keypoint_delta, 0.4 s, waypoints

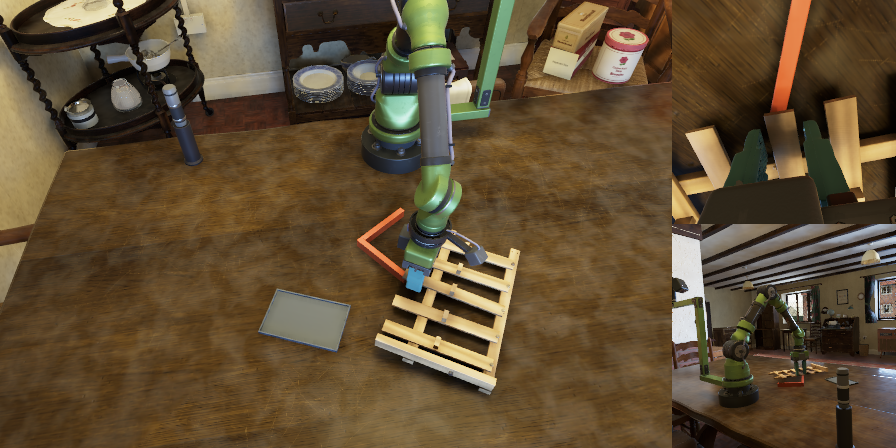R 128 718 506, -4 100 2, 43 0 90, 34. Camera 1508, -3 74 67, 100 4 0

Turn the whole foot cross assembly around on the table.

R500504500500500500500500500
